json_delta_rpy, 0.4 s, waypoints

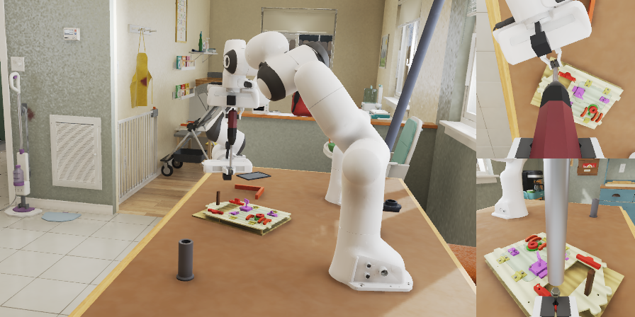R 520 -185 129, -34 94 -9, 94 34 0, 2. L 516 -173 358, 0 -1 -100, -100 0 0, 34. Camera 208 1623 590, 15 -96 -22, -99 -16 4

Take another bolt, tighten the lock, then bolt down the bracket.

{"right": {"position": {"x": 0.1, "y": 0.1, "z": 0.1}, "rotation": {"roll": -0.8, "pitch": -0.2, "yaw": -0.1}, "grip": 0.00}, "left": {"position": {"x": -0.6, "y": 0.0, "z": -7.1}, "rotation": {"roll": -0.2, "pitch": -0.2, "yaw": -0.2}, "grip": 0.00}}
